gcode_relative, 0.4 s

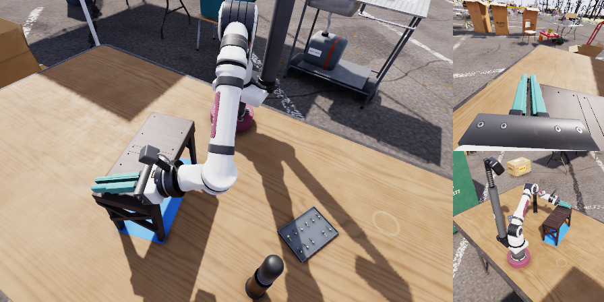R 541 -23 213, 41 -86 -29, -90 -43 0, 6. Camera 645 293 619, -59 -28 -76, -49 87 7

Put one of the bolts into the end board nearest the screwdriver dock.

G91 G1 X-0.3 Y3.1 Z-2.1 A0.0 B0.0 C0.0 S3.6
